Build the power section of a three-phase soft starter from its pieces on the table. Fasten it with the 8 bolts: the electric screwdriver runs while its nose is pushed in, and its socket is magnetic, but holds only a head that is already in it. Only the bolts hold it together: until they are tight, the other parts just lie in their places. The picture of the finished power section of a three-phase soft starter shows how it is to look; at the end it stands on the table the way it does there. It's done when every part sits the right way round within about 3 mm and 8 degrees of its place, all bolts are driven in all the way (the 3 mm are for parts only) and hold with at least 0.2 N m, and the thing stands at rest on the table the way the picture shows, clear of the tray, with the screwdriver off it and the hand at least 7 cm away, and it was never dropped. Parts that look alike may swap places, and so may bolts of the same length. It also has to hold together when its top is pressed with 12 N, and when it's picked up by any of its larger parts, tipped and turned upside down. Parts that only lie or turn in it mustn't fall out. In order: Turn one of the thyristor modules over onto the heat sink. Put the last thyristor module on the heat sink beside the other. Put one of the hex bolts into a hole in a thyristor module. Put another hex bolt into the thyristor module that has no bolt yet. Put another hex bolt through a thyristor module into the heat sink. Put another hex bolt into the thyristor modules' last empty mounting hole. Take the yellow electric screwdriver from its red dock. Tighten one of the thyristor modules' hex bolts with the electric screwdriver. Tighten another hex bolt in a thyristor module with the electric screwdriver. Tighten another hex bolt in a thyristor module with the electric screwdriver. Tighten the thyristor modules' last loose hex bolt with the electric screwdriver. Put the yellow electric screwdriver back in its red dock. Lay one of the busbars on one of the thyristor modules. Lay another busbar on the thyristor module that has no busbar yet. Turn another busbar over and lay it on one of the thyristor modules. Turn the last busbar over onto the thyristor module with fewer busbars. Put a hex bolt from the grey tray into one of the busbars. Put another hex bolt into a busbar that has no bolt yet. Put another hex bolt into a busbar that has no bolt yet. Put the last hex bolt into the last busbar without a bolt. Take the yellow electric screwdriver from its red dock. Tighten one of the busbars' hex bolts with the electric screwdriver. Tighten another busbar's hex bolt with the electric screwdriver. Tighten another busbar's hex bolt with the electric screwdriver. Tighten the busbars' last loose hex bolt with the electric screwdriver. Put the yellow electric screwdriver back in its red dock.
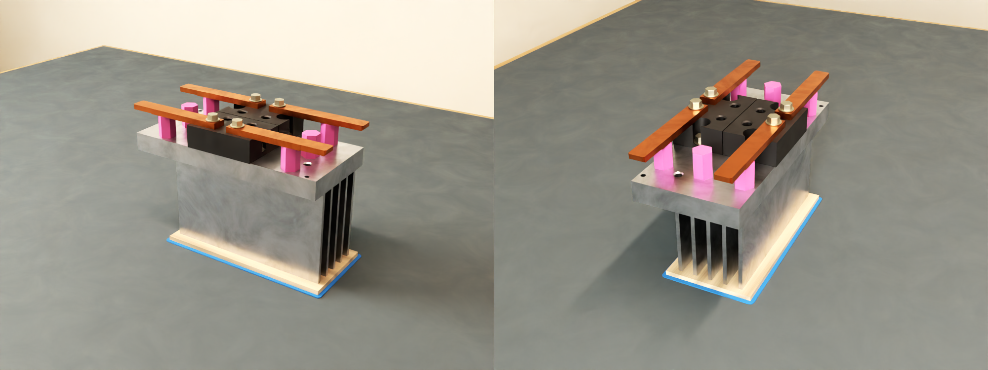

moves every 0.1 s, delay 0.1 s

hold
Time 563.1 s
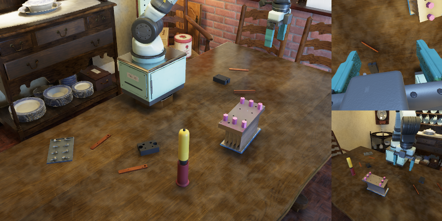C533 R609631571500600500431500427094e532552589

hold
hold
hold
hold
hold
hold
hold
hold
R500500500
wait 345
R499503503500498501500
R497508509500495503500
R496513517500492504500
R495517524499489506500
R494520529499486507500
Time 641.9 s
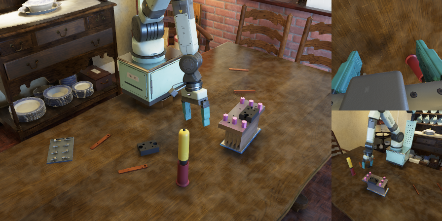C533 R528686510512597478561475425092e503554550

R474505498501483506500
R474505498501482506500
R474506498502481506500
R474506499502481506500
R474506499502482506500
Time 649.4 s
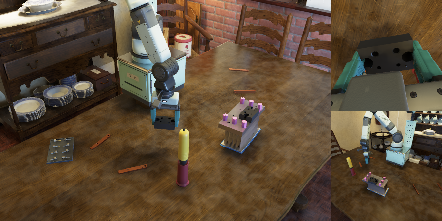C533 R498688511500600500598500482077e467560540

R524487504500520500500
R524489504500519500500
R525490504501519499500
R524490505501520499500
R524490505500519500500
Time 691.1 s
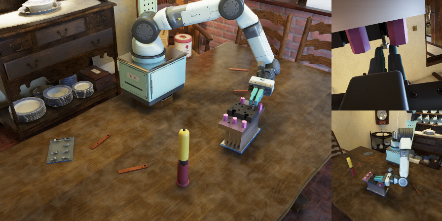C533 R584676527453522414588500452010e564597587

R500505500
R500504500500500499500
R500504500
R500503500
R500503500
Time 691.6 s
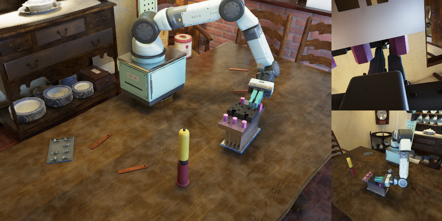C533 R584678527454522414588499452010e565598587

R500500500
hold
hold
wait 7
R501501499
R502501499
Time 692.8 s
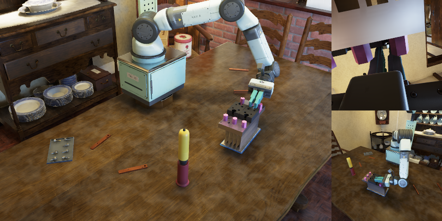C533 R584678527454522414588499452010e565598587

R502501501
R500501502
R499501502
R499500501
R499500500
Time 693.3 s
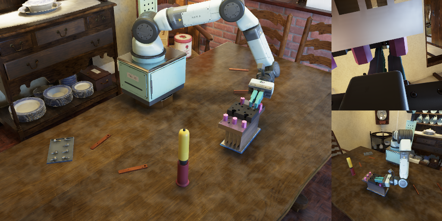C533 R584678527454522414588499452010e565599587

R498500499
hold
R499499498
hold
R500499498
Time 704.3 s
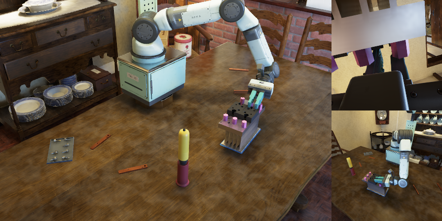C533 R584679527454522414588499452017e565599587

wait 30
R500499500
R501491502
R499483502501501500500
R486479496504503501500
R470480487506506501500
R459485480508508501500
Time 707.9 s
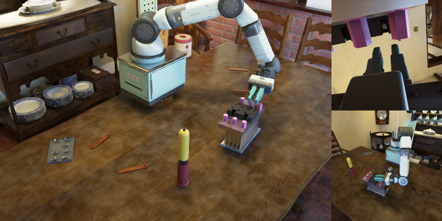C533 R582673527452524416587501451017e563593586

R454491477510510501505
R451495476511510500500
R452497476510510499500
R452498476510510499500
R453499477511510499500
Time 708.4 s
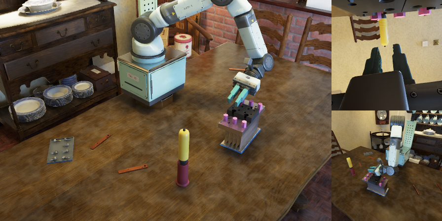C533 R558668516440537429578510438022e552579574

R452500480512510498500
R453501482511510497500
R452502483511510496500e470485473
R452503483511510496500
R450504483511510495500
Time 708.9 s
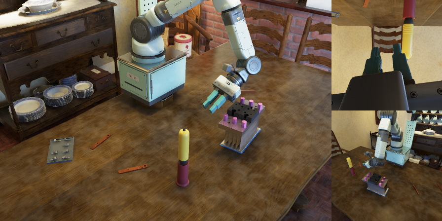C533 R534669505431552450567521429022e538570561

R451505485510509495500
R449505486509509494500
R451506488509509493500
R448507488509509493500
R450507491508508492500
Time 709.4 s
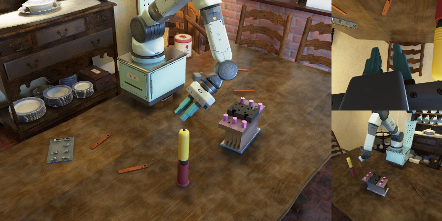C533 R507671497430566473556528422022e521565549

R450507494507508492500
R449507496507508491500
R449508498507508491500
R449508500506508491504
R451508503505507491500
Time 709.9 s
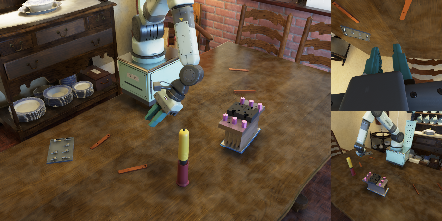C533 R480675494438578493549531419022e502562541

R450507505504507490500
R452507506504507490500
R450508508503507490500
R453509510502507490500
R451509512501507490500
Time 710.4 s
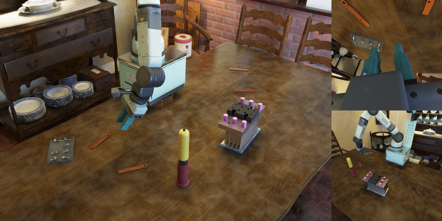C533 R455680497453588506544529415026e481560538

R450510513500507490500
R449511514500506490500
R452511513499506490500
R451511514499506491500
R453512515498506491500
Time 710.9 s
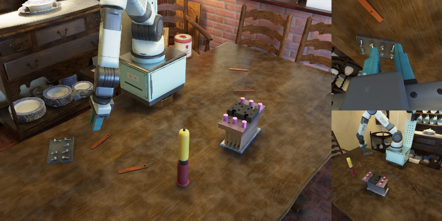C533 R429685504471595512538522410026e457562541

R455513515497506491500
R455514515496506492500
R455515516496505493500
R455515517496505493500
R455515517496505493500
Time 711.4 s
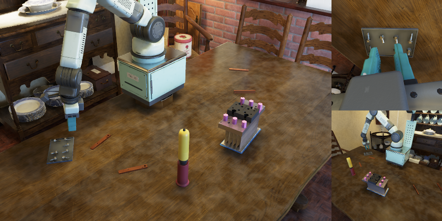C533 R404692512487599509531512406026e432568549

R455517518495505494500
R458521518495504495500
R465527516496504496500
R474532512497503497500
R486531506
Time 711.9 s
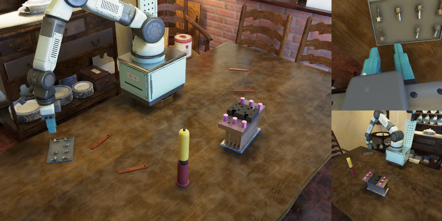C533 R382703520498600502524502403026e411579561

R494525501
R499513499
R500504500500500500500
hold
hold
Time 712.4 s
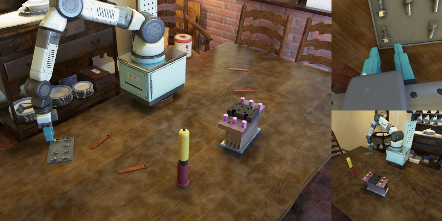C533 R379713522500600500523500403026e406588561

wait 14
R500502500500500500494
R500507500
R500511499500499500500
R500513499
R500510500
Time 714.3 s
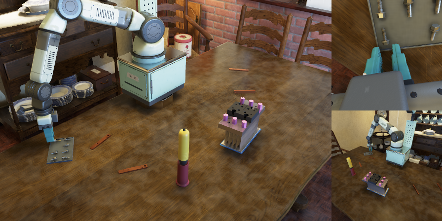C533 R379715522500600500523500403020e406590560

R500506500
hold
R500500500
R500500500500500500480
hold
hold
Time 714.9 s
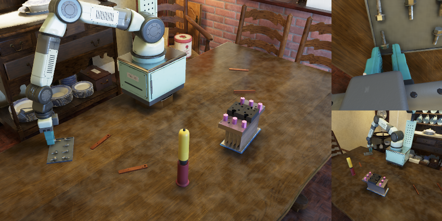C533 R379718522500600500524500403020e405592559

hold
hold
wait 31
R500497500
R501489500
R504479499
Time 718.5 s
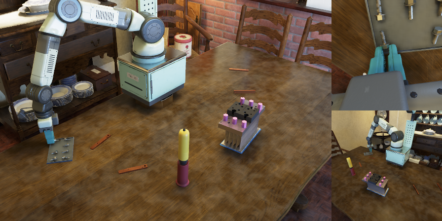C533 R379717522500600500524500403010e405592559

R513469495502499501500
R524466491504498501500
R536469487505498502500
R542475486506498503500
R545479486507498504500
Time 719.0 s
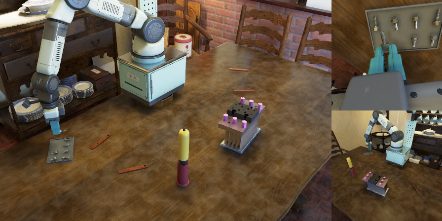C533 R390702518497600505526506404010e414579557

R546481486507498504500
R547483486507497505500
R546484486507497506500
R547483486507497507500
R546484487506497507500
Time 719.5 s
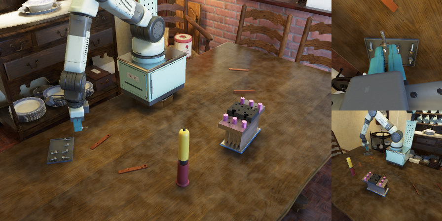C533 R414693510487598517529520406010e436569544

R548484487505497508500
R548484488505497509500
R548485491505497509500
R550486492504496509500
R550487492503496510500
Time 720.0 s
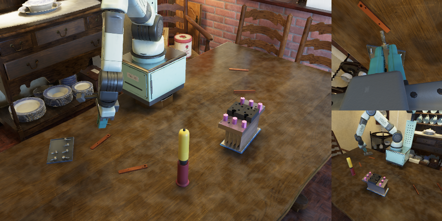C533 R440684504471592525530533410010e460564537

R549488492502496511500
R551487493501496512500
R550487495500496512500
R550488498499495512500
R551488501499495512500
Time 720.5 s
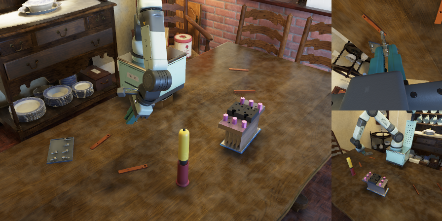C533 R466677501451584523529541413010e484563536

R552489503498495512500e538504505
R550489504497495512500
R548489506496494512500
R548489508494494512500
R549490511493493511500
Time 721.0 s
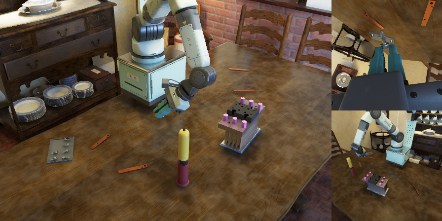C533 R492671503432572513528542414010e504565539

R550491513493493511500
R549491514492493511500
R548492515491493511500
R548492516490492510500
R547492517489492509500
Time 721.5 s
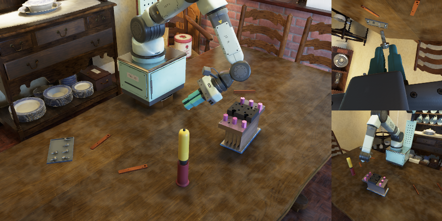C533 R518667510418557493532535412010e526569548

R548493519488491508500
R546495520488491508500
R548495521488491508500
R548496522487491507500
R547499523487490505500
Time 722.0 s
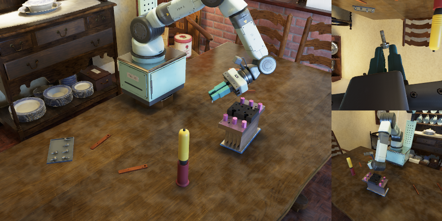C533 R543663521414541469542521412010e544576561

R546501523487490505500
R547502523487490504500
R545504522488490503500
R539510520489492502500
R530516515491494502500
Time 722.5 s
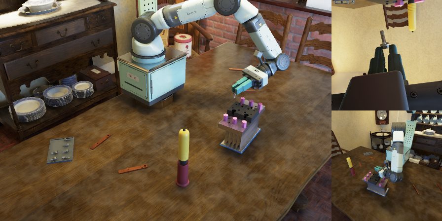C533 R567664533419525447556505417010e559589577

R516521508495496501500
R505520502
R500513499
R500504499
hold
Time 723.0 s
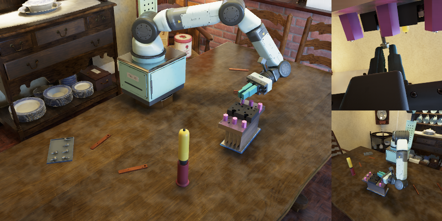C533 R573672536422520441560500420010e565601582

hold
hold
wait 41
R500502500
R500504500
R500505500
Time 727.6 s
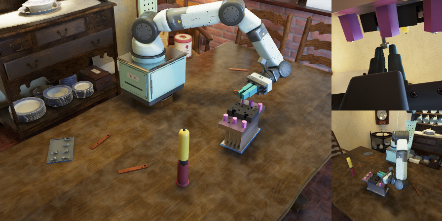C533 R573673535422521442560500420010e564601582

R500505500
R500505500
R500506500
R500506500500500499500
R500505500
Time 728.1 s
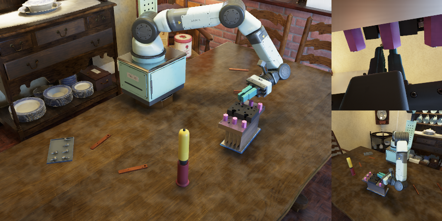C533 R573676535422521442560500420010e565603582

R500504500
R500505499501500500500
R500505499
R500504500
R500503501
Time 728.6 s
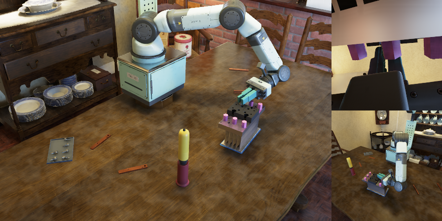C533 R573678535422522442560500420010e565605581

R500503500
R500502500
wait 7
R500501500500500500514
R500501500500500500507
hold
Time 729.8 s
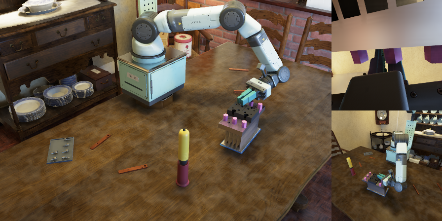C533 R573679535422521442560500420010e566606581

hold
hold
hold
hold
hold
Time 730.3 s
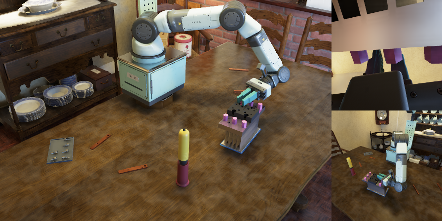C533 R573679535422521442560500420017e566606581

hold
hold
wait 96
R500496501
R502487502500500499500e497489497
R499477496499503497500
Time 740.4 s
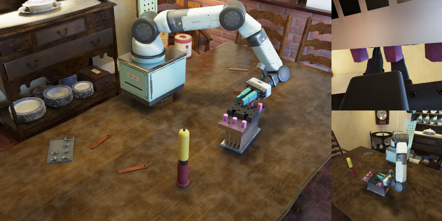C533 R573678536422521442560500420017e566605581

R491472485498507493500
R482472475497511490500
R476476469496513488500
R472482469495514488505
R470485470495515488500
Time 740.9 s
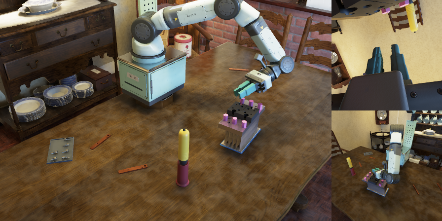C533 R565665525417531453545488412017e559592574

R468487471495515489500
R467489472494515489500
R466491474494515489500
R467493476494515489500
R465495477493515490500
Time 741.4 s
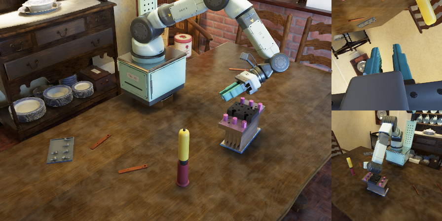C533 R548659511415545473515472405022e548581563

R464497478493515490500
R465499480493516490500
R465500481493516490500
R465502482493516491500
R464503482493516492500
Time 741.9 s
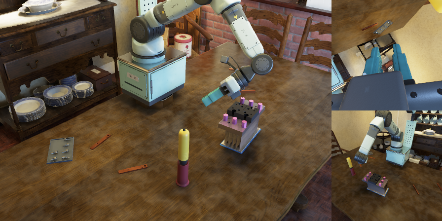C533 R530658500419558490483460410022e536573554

R463504483493516492500
R464503486493516492500
R463503487492516492500
R462504489492517493500
R463505491493516493500
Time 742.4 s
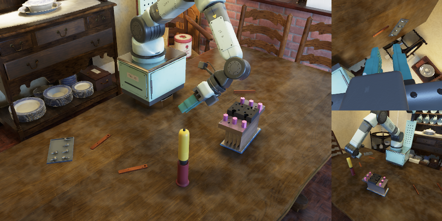C533 R510660492427569504451453426022e525570547

R464506492493516493500
R462506492492517493500
R463506495492517494500
R464505497492517494500
R463505498492517494500
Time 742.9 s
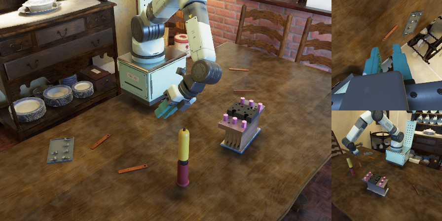C533 R491663488439578515427452452022e514567542

R462506499492518495504
R462507500493518495500
R463508501493517495500
R463507502492517495500
R464507503492517495500
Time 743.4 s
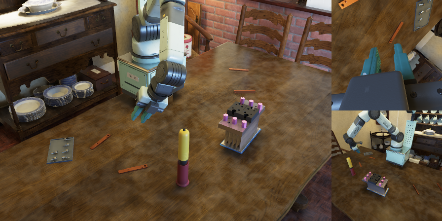C533 R471667488453585521412455484026e502564539

R464507504493518495500
R465508505493518496500e473497496
R466508507493517496500
R467509509493517496500
R466509511493518496500
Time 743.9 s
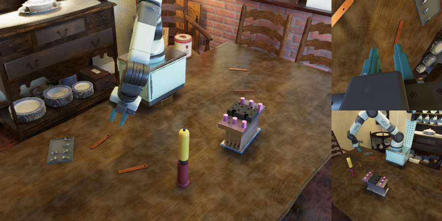C533 R453671491467592522409463519026e489563537

R465510511493518496500
R465512511493518496500
R466514512493518496500
R467514512493518497500
R467515514493518497500
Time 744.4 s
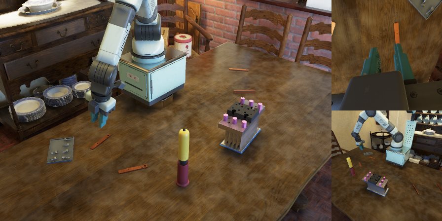C533 R435677497481596519419473552026e476563536

R468516515493518497500
R467518516493518497500
R468519516494518496500
R468521518494518496500
R470523518493518497500
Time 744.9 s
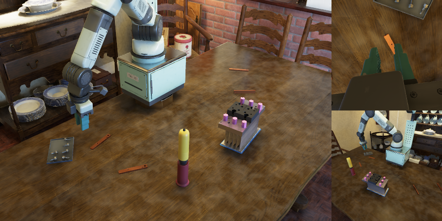C533 R418686505492599512440486579026e460565536

R473525519493518497500
R472527520494518497500
R475532519494516497500
R480538515495513498500
R487538510497509499500
